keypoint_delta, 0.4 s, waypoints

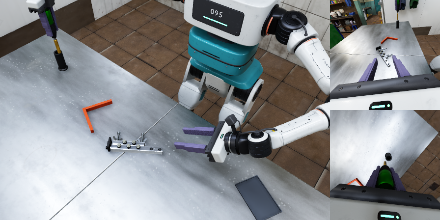R -488 728 1070, 0 100 -1, 27 1 96, 36. L 66 791 548, -79 46 40, 45 0 89, 56. Base. Camera 1723, 1 76 65, 100 -1 0

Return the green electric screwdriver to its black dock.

R481512519508501538488500468 L500500500 B500500500
